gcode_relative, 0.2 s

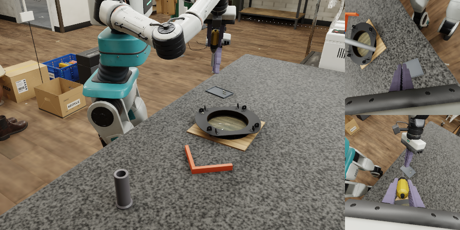R 420 -74 1050, 0 50 -87, 100 0 -1, 29. L 441 72 874, -2 -42 -91, -58 75 -33, 3. Base. Camera 377 -1290 1400, -9 87 -49, 99 10 0

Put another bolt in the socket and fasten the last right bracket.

T1 G91 G1 X0.1 Y0.4 Z-0.6 A0.0 B0.0 C0.0 S19.3
T2 G91 G1 X-3.9 Y-5.1 Z9.2 A-3.8 B5.1 C9.7 S0.0
